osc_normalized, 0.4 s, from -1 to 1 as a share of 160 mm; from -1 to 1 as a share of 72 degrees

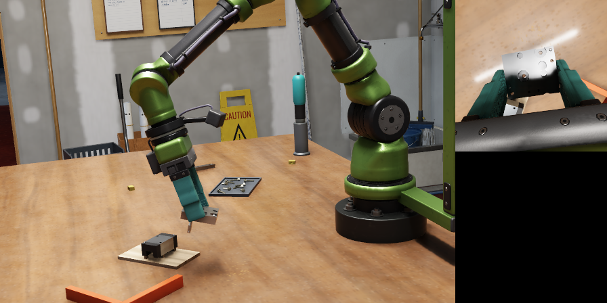R 363 64 110, -26 16 -95, 28 96 8, 66. Camera 561 1185 455, -22 -95 -22, -97 24 -7

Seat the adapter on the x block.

[0.285, -0.394, -0.013, 0.020, 0.122, -0.261, -0.18]
